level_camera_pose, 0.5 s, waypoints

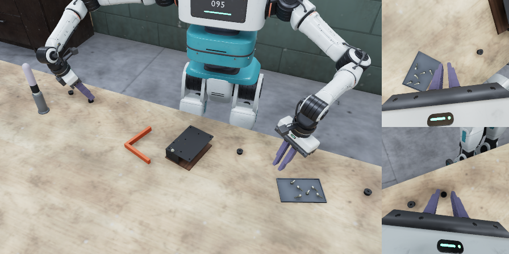R -448 876 1142, 34 90 25, 59 0 -80, 36. L 292 851 721, -20 98 4, -59 -15 80, 14. Base. Camera 918, 0 68 73, 100 1 0
R388719535534590525559500420036 L573713430480598504441485580014 B500500500

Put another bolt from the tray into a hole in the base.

L590718427500600500430500571014
